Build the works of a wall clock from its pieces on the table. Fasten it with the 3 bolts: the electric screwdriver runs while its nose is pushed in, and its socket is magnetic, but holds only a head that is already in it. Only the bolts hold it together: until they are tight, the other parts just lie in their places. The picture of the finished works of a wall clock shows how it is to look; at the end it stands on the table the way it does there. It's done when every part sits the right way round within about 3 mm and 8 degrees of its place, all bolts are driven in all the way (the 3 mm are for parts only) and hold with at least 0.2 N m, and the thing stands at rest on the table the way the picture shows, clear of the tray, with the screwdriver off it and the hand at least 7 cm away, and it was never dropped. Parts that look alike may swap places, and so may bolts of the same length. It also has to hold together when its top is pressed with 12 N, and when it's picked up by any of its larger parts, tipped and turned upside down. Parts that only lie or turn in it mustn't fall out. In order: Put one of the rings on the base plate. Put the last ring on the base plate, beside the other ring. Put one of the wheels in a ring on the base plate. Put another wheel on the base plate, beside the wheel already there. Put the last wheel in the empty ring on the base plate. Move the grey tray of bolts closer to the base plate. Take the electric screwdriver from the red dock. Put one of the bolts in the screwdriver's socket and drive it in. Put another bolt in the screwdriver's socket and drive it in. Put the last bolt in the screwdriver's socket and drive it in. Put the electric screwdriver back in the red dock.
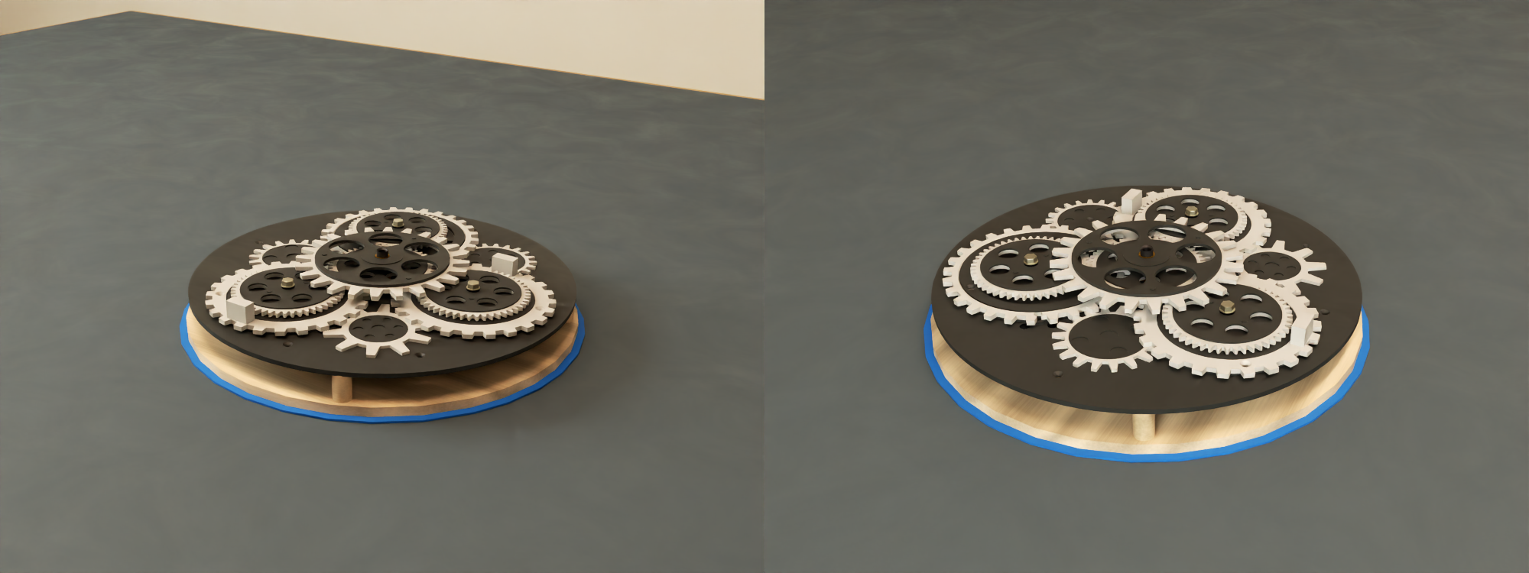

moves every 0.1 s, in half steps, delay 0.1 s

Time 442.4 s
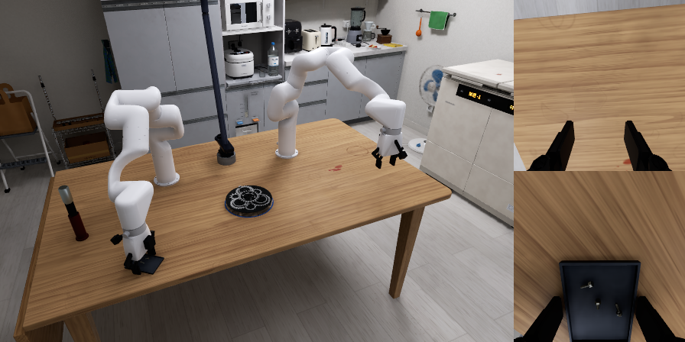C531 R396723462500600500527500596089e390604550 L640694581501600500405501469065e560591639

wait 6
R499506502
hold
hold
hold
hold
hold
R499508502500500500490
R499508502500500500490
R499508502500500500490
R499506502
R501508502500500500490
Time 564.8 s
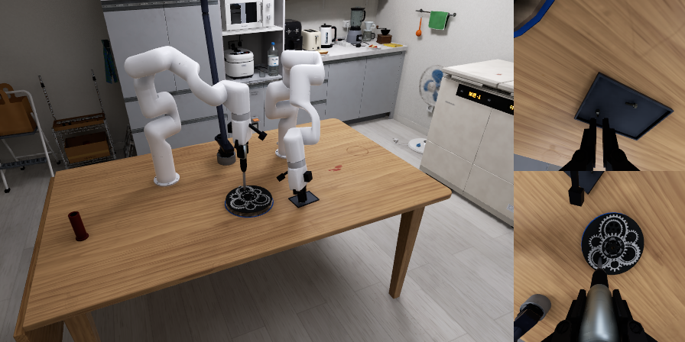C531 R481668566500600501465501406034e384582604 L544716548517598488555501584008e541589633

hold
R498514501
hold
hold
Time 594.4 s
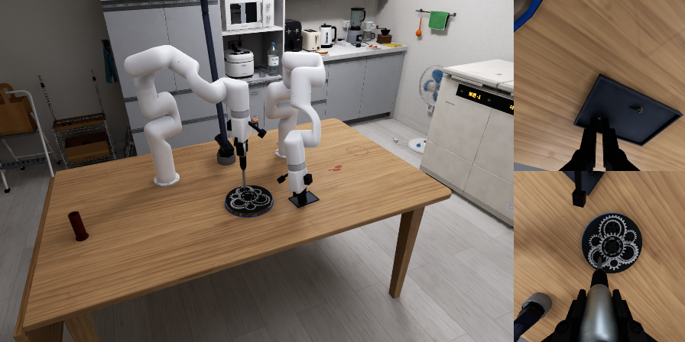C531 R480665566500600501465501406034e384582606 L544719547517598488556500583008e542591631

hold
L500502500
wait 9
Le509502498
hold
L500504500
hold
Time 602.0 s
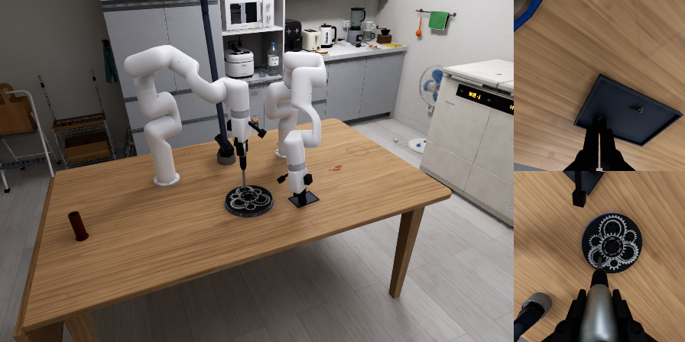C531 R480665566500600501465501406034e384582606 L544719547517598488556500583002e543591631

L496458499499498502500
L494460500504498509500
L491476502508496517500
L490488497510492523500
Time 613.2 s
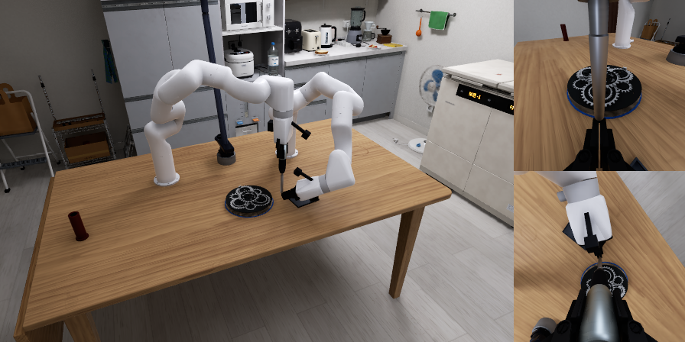C531 R521658545500600501465501406034e420597578 L525709544409540512513500599002e578617620

hold
R500502500
R500500500
R500502500
hold
R500502500
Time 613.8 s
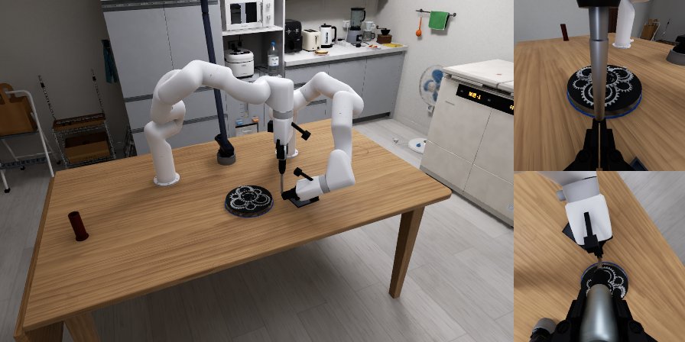C531 R521658545500600501465501406034e420597578 L525709544409540512513500599002e578617619

R500502500500494500500
R500502500501462498500
R500502500501426498500
R500500500501406498500
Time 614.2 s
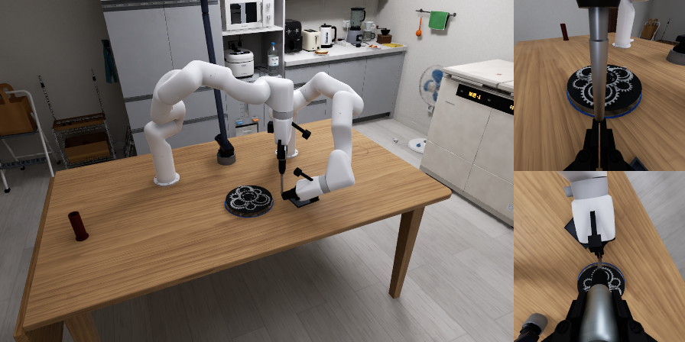C531 R521659545500600501475501403034e420597578 L525710544409540512513500599002e578617619

R500500500500406500500
R501502498500406500500
R501502498502404499500 L500498500
R501500498502404499500
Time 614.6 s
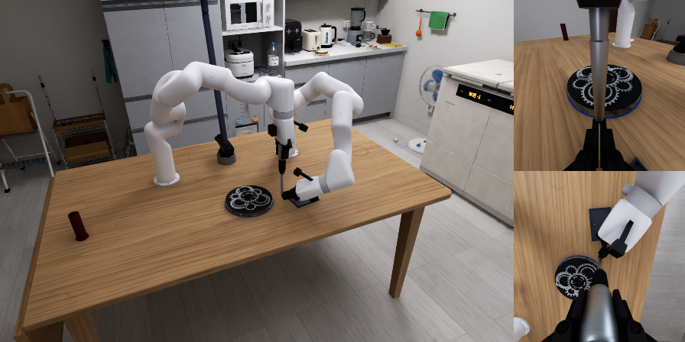C531 R521659544499600501550501413034e420598576 L525709544409540512513500599002e578617619

R502500501500406500500
R501500502500406500500
R500502500502406499500
R501502498502406499500
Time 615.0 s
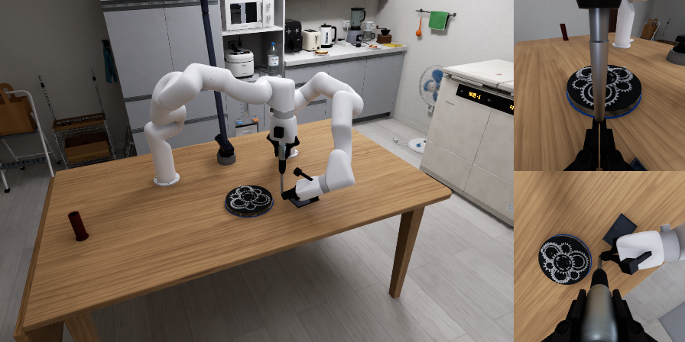C531 R521658544499600501594502466034e420599573 L525709544409540512513500599002e578617620

R502502501502424501500
R501500502500462500500
hold
hold
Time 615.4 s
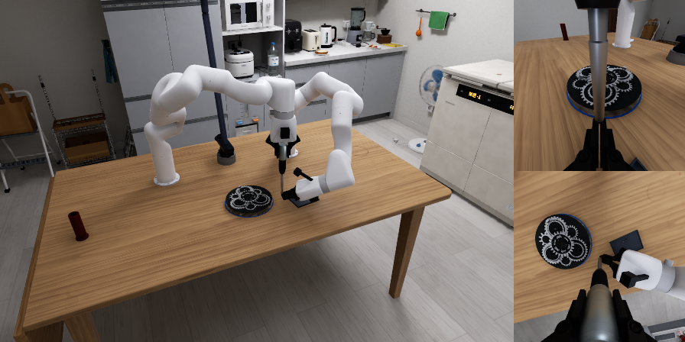C531 R522659544498600501600502508034e420600572 L525709544409540512513500599002e578617620

hold
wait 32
L500500500500500500514
L500500500500500500510
hold
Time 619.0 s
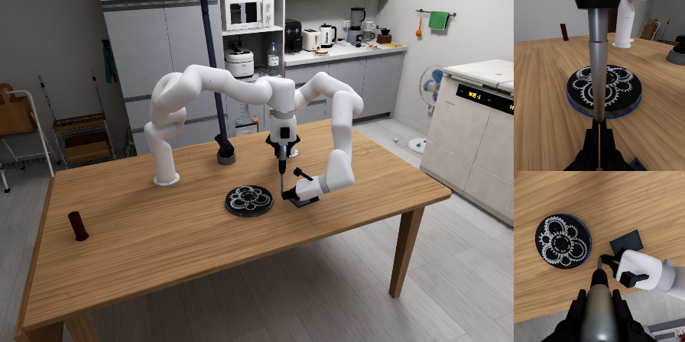C531 R522659544499600501600501507034e420600572 L525709544409540512513500599002e578617620

R500498500
hold
hold
hold
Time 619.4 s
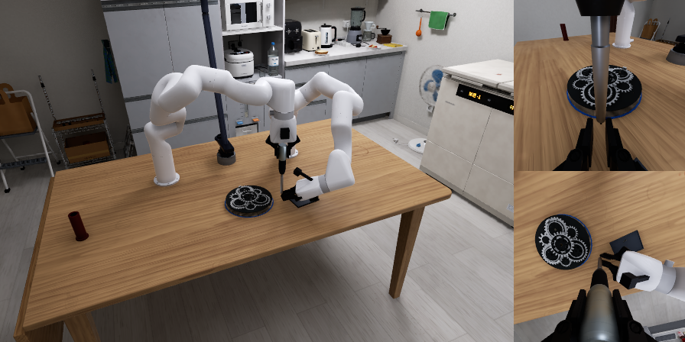C531 R522659544499600501600501507034e420600572 L525709544409540512513500599016e578617620

hold
R499490502
R498476501
R490468499 L506496500
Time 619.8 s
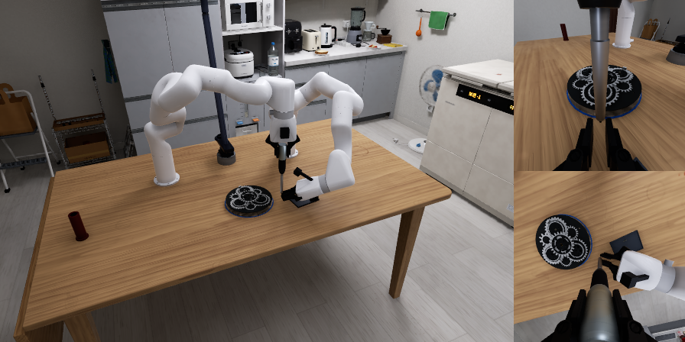C531 R521658544498600501600501507034e420600572 L525709544409540512513500599016e578617620

R474474497500504500500 L521488497
R455488497500508500500 L538480496502498499493
R438496498500510500500 L549478496509494496500
R422500498500512500500 L544480499518488494500
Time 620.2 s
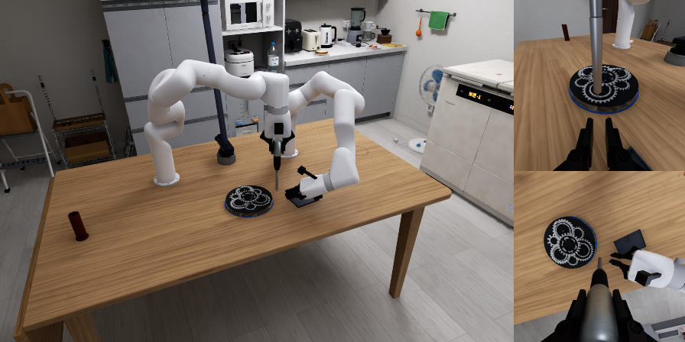C531 R515654544499600501600501504034e415596574 L530707544409540512512499599013e579616621

R408506496500516500500 L531488502528482489500
R404510495502518501500 L513496505540476484500
R405508498500516500500 L502500507547470479500
R408508494499514502500 L506504510552464476500
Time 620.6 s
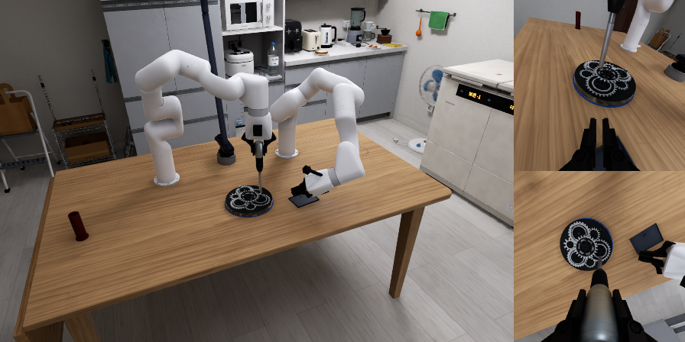C531 R496655543499600502600501493034e400586584 L536704544412547508496475597008e577612623

R417510493499514502500 L504506509554464477500
R429514494500512500500 L502506507553462479500
R445518498500508500500 L502506507552460476500
R463520500500506500500 L502504509552458476500
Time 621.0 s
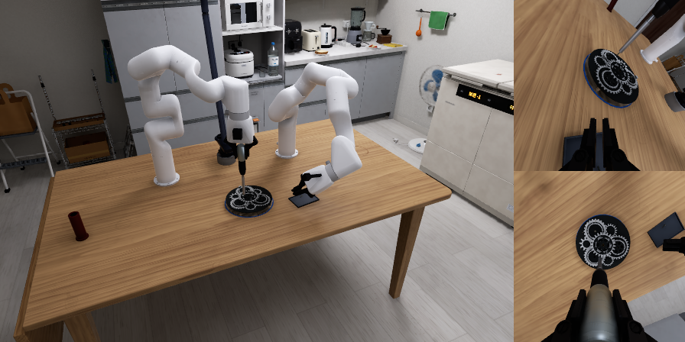C531 R481658542499600501599501484034e392583599 L537706546418556505469447579008e569604625

R482522499 L502504509551458478500
R496514501 L506506510549454478500
R500506500 L504504507547454477500
L502502509545454479500
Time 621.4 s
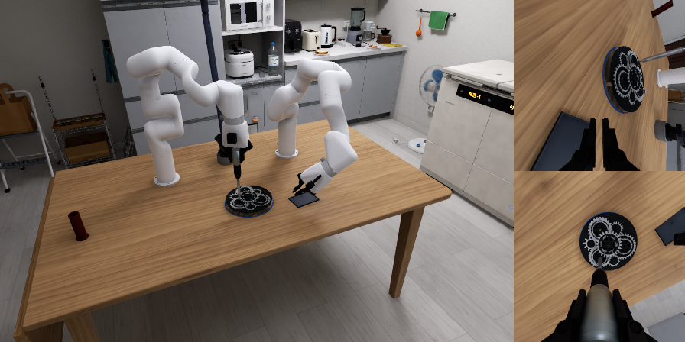C531 R476662542499600501598501481034e390582602 L538706548428569503436431535008e562599627

R500498500 L506506510542450480500
L504504507542448480500
R500498500 L502504509541448480500
L504504509539446479500
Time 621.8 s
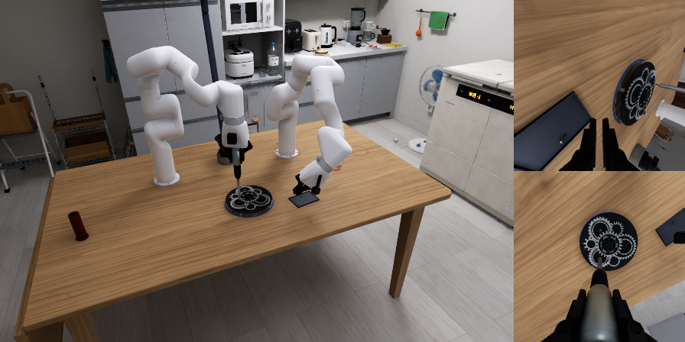C531 R476663542499600501598501482034e390582602 L538707550437577502423437487008e555594629

L504504509536444481500
L502504509534444482500
L504504509534442482500
L504502507532440481500
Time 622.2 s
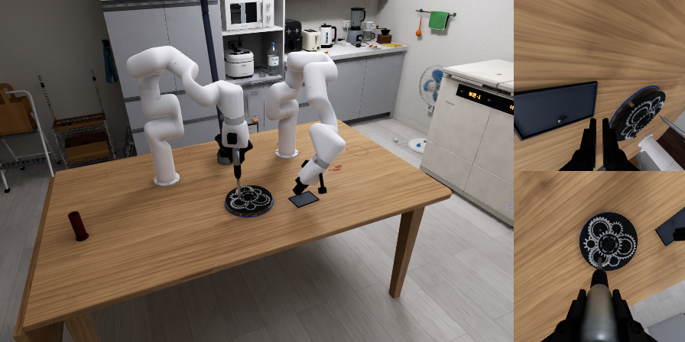C531 R476662542499600501598501482034e390582602 L539708552448585499431457442008e549591632

L504504509528440480500
L502504509525438482500
L504504509525436484500
L506504510523436483500
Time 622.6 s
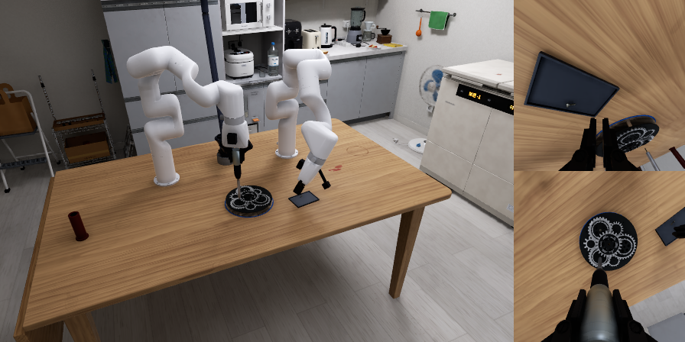C531 R476662542499600501598501482034e390582602 L540709554460591497461479410008e544588636

L502504509519436482500
L504504509519434484500
L506504508516434486500
L506504508514432485500
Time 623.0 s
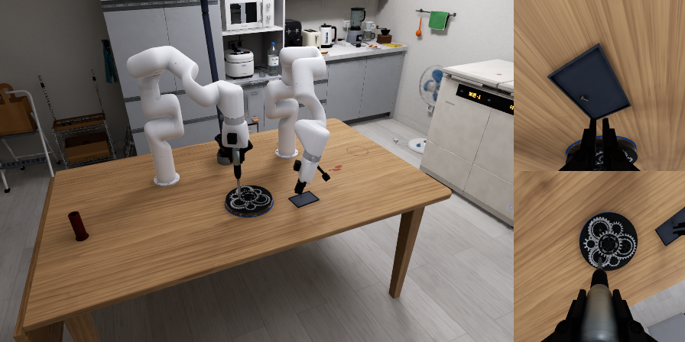C531 R476662542499600501598501482034e390582602 L541710556472596494506495400008e540587639

L502506509512434485500
L504504507510436484500
L502504509510438486500
L502508509507444487500
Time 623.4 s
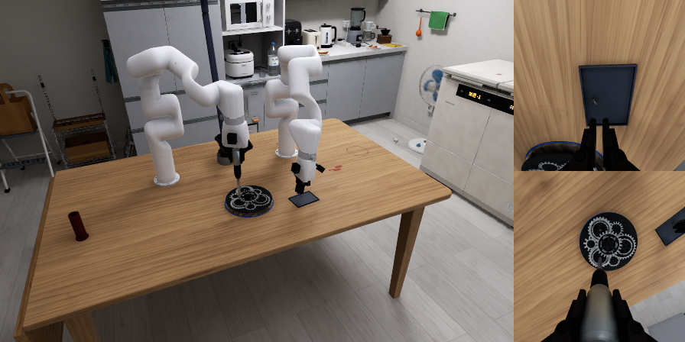C531 R476662542499600501598501482034e390582602 L541710557486599492551500414008e538586642

L502516507507454489500
L501524504506468493500
L501528502503482497500
L502522501
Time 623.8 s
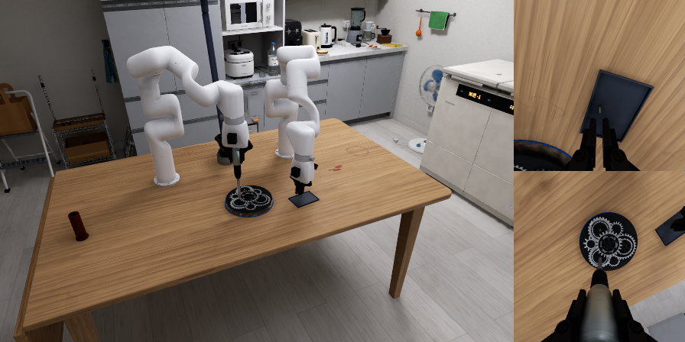C531 R476662542499600501598501482034e390582602 L542713558494600494573500432008e537586641

L500512500
hold
L499500502
hold
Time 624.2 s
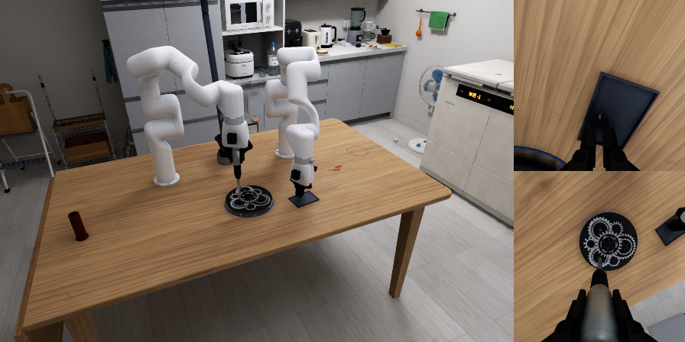C531 R476662542499600501598501482034e390582602 L542717558495600494575500434008e537587638

hold
hold
hold
hold
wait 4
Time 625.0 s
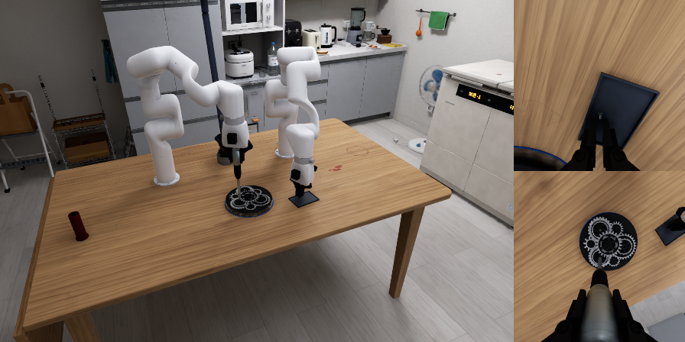C531 R476662542499600501598501482034e390582602 L542716558495600494575500434008e537587638

hold
hold
hold
hold
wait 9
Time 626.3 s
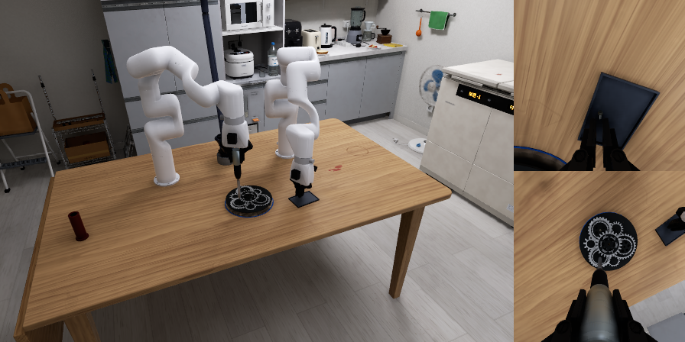C531 R476662542499600501598501482034e390582602 L542716558495600494575500434008e537587638

hold
hold
hold
hold
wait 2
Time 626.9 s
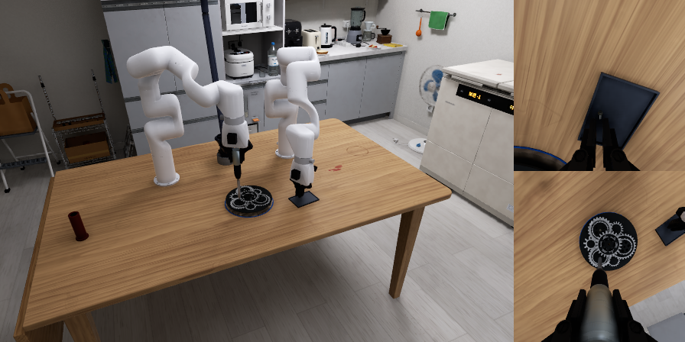C531 R476662542499600501598501482034e390582602 L542716558495600494575500434008e537587638

hold
hold
hold
hold
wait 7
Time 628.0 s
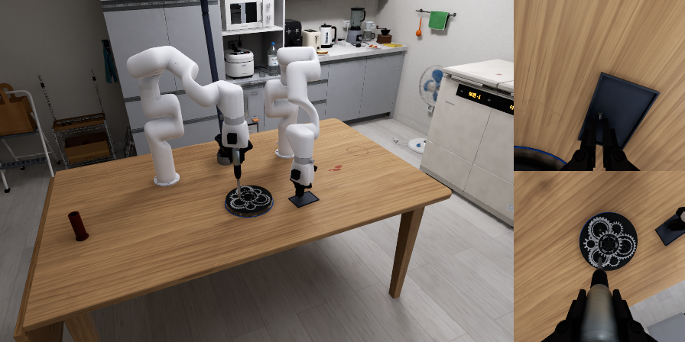C531 R476662542499600501598501482034e390582602 L542716558495600494575500434008e537587638

hold
hold
hold
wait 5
R500500500
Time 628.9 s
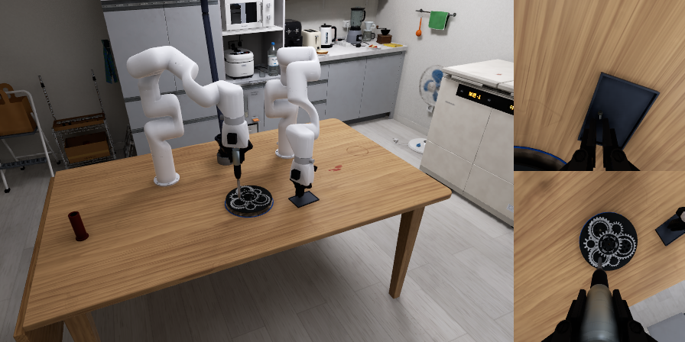C531 R476662542499600501598501482034e390582602 L542716558495600494575500434008e537587638

R501504498
R499506498
R499508498
R499506498
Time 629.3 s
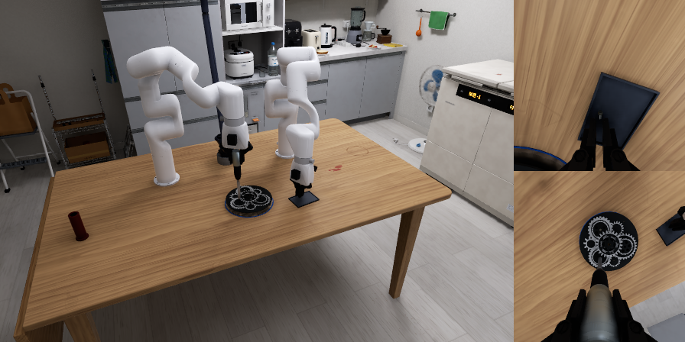C531 R476664542499600501598501482034e390582602 L542716558495600494575500434008e537587638

hold
hold
R500498500
hold
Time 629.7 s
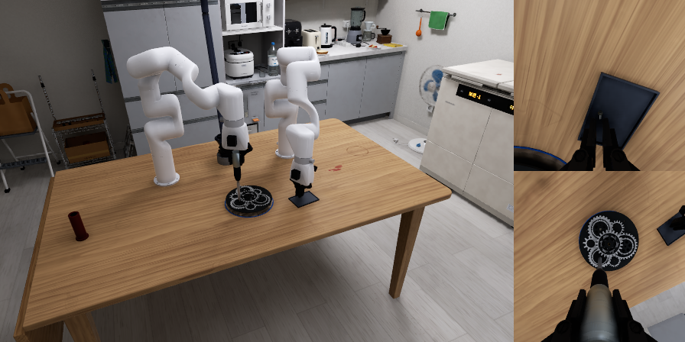C531 R476665542500600501598501481034e390582602 L542716558495600494575500434008e537587638

hold
hold
hold
hold
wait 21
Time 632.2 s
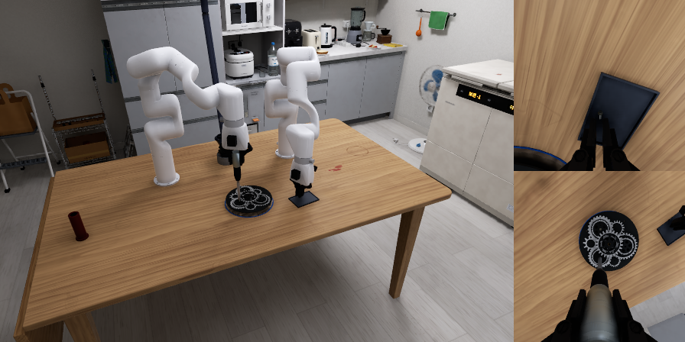C531 R476665542499600501598501482034e390582602 L542716558495600494575500434008e537587638

hold
hold
hold
hold
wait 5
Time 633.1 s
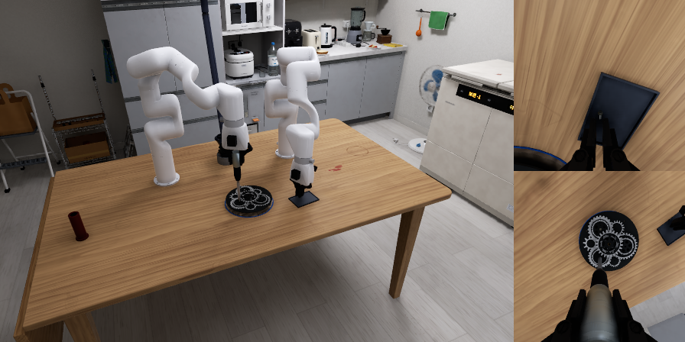C531 R476665542499600501598501482034e390582602 L542716558495600494575500434008e537587638

hold
hold
hold
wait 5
R500500500
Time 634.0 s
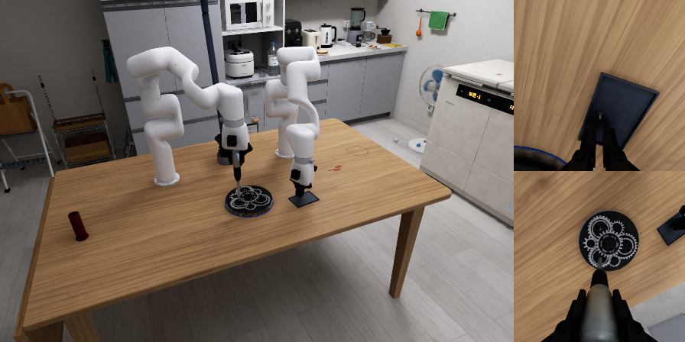C531 R476665542499600501598501482034e390582602 L542716558495600494575500434008e537587638

hold
R500502500
R500504500
R500504500
R500504500
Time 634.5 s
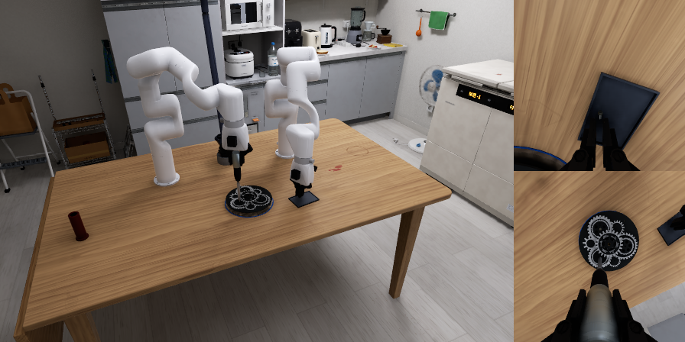C531 R476665542499600501598501481034e390582601 L542716558495600494575500434008e537587638

R500502500
R500504500
R500502500
R500502500
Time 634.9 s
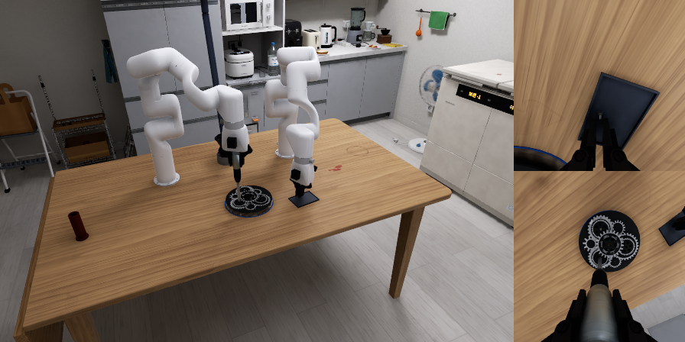C531 R476667542499600501598501481034e390582601 L542716558495600494575500434008e537587638

R500502500
R500504500
R500504500
hold
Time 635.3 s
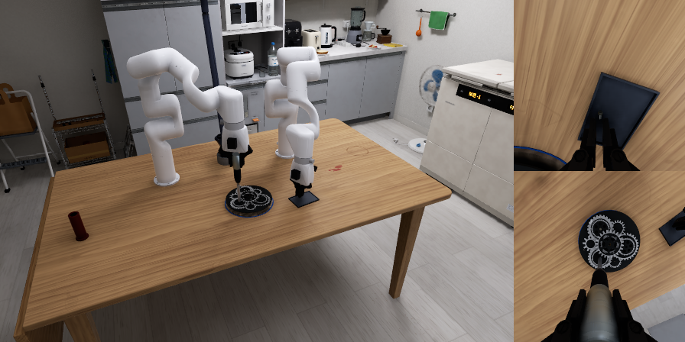C531 R476667542499600501598501482034e390582601 L542716558495600494575500434008e537587638

hold
hold
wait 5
Re494500492
hold
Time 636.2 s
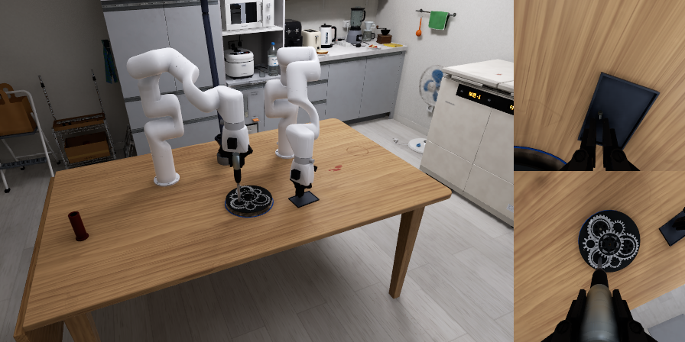C531 R476667542499600501598501482034e390582601 L542716558495600494575500434008e537587638

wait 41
R500500500
R500496500
R500494500
hold
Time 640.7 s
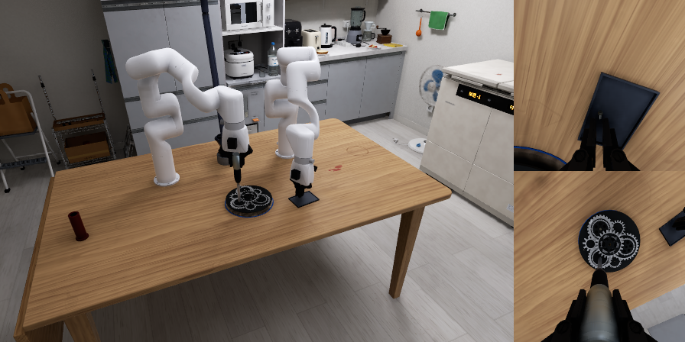C531 R476667542499600501598501482034e390582600 L542716558495600494575500434008e537587638

hold
hold
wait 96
R500500500
R498502499
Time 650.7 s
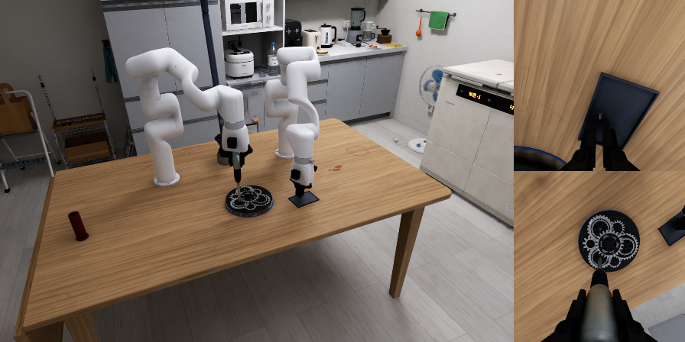C531 R476667542499600501598501482034e389582600 L542716558495600494575500434008e537587638

R498504501
hold
R500504500
hold
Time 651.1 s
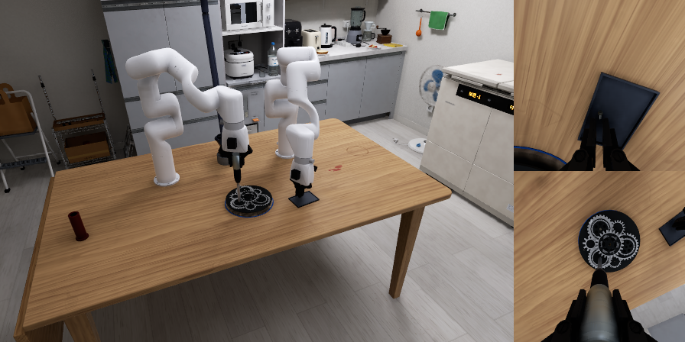C531 R475667542500600501598501481034e389582600 L542716558495600494575500434008e537587638

hold
hold
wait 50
R499508502
R499510502
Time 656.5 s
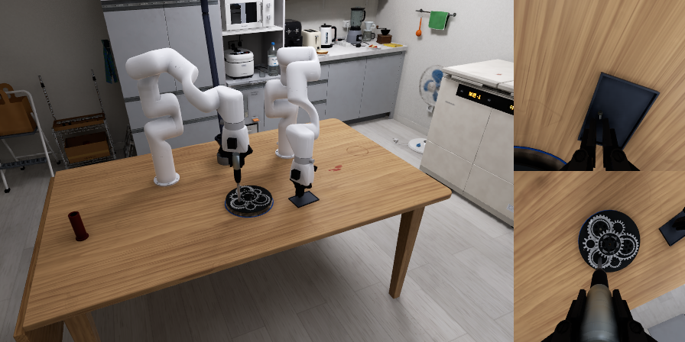C531 R476667542499600501598501481034e390582600 L542716558495600494575500434008e537587638

R500512500
R498512499
R498512499
R498512501
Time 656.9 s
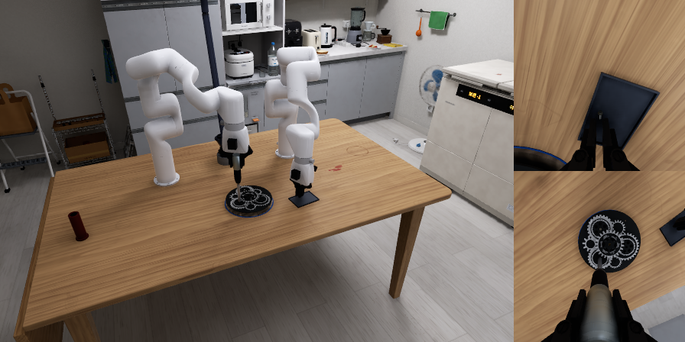C531 R476668542499600502598501482034e390582599 L542716558495600494575500434008e537587638

R498514501
hold
R498514501
hold
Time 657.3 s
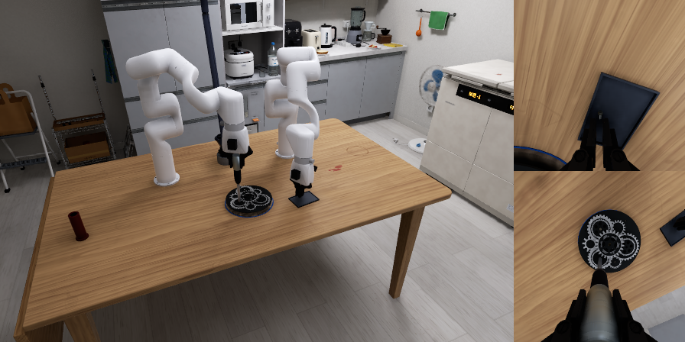C531 R476668542499600502598501482034e390582600 L542716558495600494575500434008e537587638

R498514501
hold
R498516501
hold
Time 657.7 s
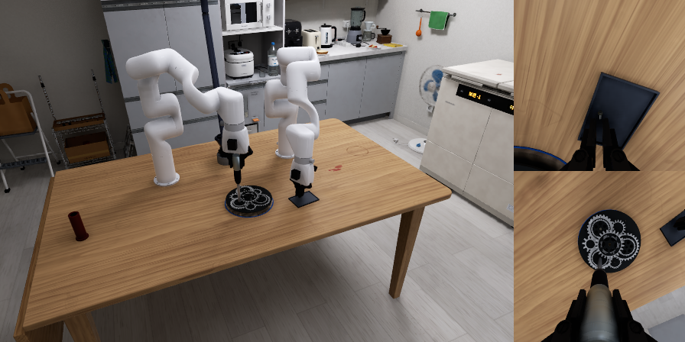C531 R476668542499600502598501482034e390582599 L542716558495600494575500434008e537587638

hold
hold
hold
R498516501
